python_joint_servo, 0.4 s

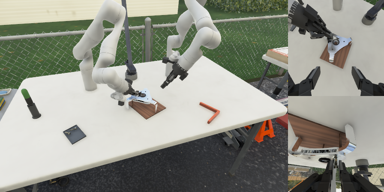R joints 36 51 41 99 -58 90 -13, 392 -80 113, -47 52 -71, -72 -70 -3, 13. L joints 9 41 -7 74 -24 84 -53, 488 85 214, -38 -39 -84, -71 70 0, 76. Camera 1204 -267 679, -78 24 -58, 30 95 0
right.servo_j([0.620, 0.884, 0.708, 1.729, -1.019, 1.564, -0.234])
right.gripper.move(0.013)
left.servo_j([0.162, 0.719, -0.115, 1.285, -0.422, 1.462, -0.932])
left.gripper.move(0.076)

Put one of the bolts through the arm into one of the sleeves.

right.servo_j([0.620, 0.889, 0.705, 1.733, -1.023, 1.557, -0.230])
right.gripper.move(0.000)
